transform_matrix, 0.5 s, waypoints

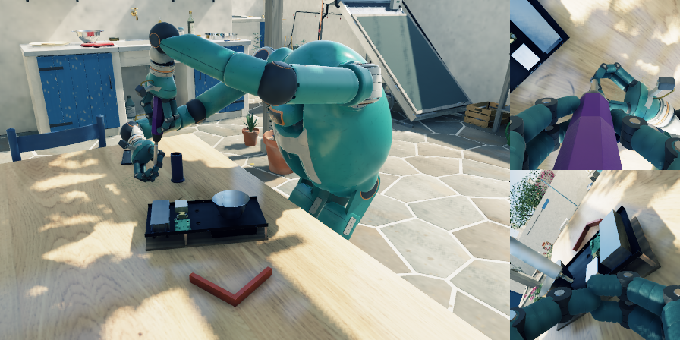R 574 -49 107, 1 97 -26, 63 -21 -75, 0, tips 0 -5 128, 12 3 129, -12 4 130. L 566 -9 268, 6 -27 -96, 43 -86 27, 22, tips 0 19 145, 12 -21 146, -12 -20 146. Base. Camera 892 1031 590, -48 -78 -39, -86 52 1
right matrix: 0.779 0.627 0.006 0.574 0.158 -0.205 0.966 -0.049 0.607 -0.751 -0.259 0.107; gripper: 0.000; thumb: 0.000 -0.005 0.128; index: 0.012 0.003 0.129; middle: -0.012 0.004 0.130
left matrix: 0.900 0.431 0.062 0.566 0.430 -0.861 -0.272 -0.009 -0.064 0.271 -0.960 0.268; gripper: 0.022; thumb: 0.000 0.019 0.145; index: 0.012 -0.021 0.146; middle: -0.012 -0.020 0.146
base: 0.000 0.000 0.000

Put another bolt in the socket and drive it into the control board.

right matrix: 0.824 0.567 0.004 0.569 0.183 -0.274 0.944 -0.103 0.536 -0.777 -0.329 0.115; thumb: 0.000 -0.009 0.129; index: 0.012 0.008 0.130; middle: -0.012 0.008 0.130
left matrix: 0.900 0.432 0.051 0.567 0.433 -0.878 -0.202 0.040 -0.043 0.204 -0.978 0.259; gripper: 0.007; thumb: 0.000 0.005 0.140; index: 0.012 -0.007 0.141; middle: -0.012 -0.009 0.142
